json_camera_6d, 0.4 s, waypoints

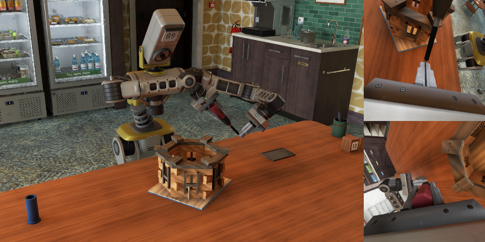R 160 -28 1630, 67 64 37, -69 72 2, 30. L 269 60 1750, -70 70 14, -36 -53 77, 2. Base. Camera 827, 1 -94 -34
{"right": {"position": [0.160, -0.028, 1.630], "rotation": [0.259, 0.272, -0.927, -0.693, 0.721, 0.018], "gripper": 0.030}, "left": {"position": [0.269, 0.060, 1.750], "rotation": [-0.608, -0.490, -0.624, -0.365, -0.526, 0.768], "gripper": 0.002}, "base": [0.000, 0.000, 0.000]}

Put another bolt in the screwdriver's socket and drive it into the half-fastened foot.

{"right": {"position": [0.160, -0.030, 1.630], "rotation": [0.242, 0.296, -0.924, -0.703, 0.710, 0.044], "gripper": 0.000}, "left": {"position": [0.264, 0.058, 1.747], "rotation": [-0.609, -0.490, -0.624, -0.365, -0.525, 0.769], "gripper": 0.000}, "base": [0.000, 0.000, 0.000]}
